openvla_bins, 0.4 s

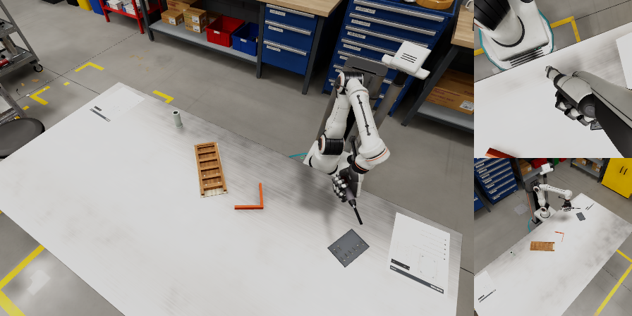R 390 137 1178, -77 42 48, 64 51 58, 0, tips 92 136 113, 31 53 87, 8 50 79, -17 52 69, -40 57 89. Base. Camera 1847, 0 -63 -78

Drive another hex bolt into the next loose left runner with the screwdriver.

101 138 111 145 73 126 0 128 128 128 128 128 128 128 128 128 128 128 128 128 128 128 128 128 128
